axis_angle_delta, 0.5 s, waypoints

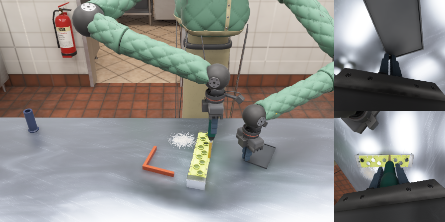R 728 -64 202, 1 3 -100, 100 -1 1, 34. L 688 91 19, 0 -1 -100, 89 45 0, 7. Base. Camera 1618 -223 877, -83 -1 -56, -1 100 0

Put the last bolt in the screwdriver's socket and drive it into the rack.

right position: 0.2 -0.1 -0.1; rotation: -0.58 0.81 0.04 0.1; gripper: 0.0
left position: 0.0 0.1 -0.1; rotation: 0.70 -0.28 0.66 0.1; gripper: 0.8
